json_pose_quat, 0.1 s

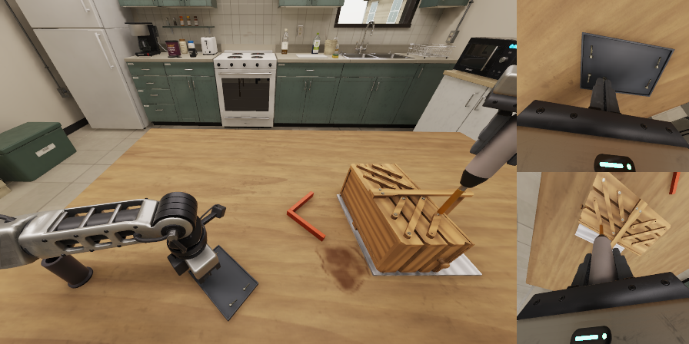R 403 -396 316, 9 -9 -99, 71 71 0, 35. L 319 133 30, 0 -4 -100, -70 -72 2, 2. Base. Camera 125 2 486, 78 2 -62, 2 -100 0
{"right": {"position": [0.403, -0.396, 0.316], "rotation": [0.059, 0.382, 0.922, -0.025], "gripper": 0.035}, "left": {"position": [0.319, 0.133, 0.030], "rotation": [0.016, 0.926, -0.376, 0.008], "gripper": 0.002}, "base": [0.000, 0.000, 0.000]}

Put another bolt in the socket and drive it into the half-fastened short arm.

{"right": {"position": [0.403, -0.397, 0.311], "rotation": [0.060, 0.382, 0.922, -0.024], "gripper": 0.026}, "left": {"position": [0.330, 0.110, 0.052], "rotation": [0.077, 0.908, -0.410, 0.036], "gripper": 0.000}}
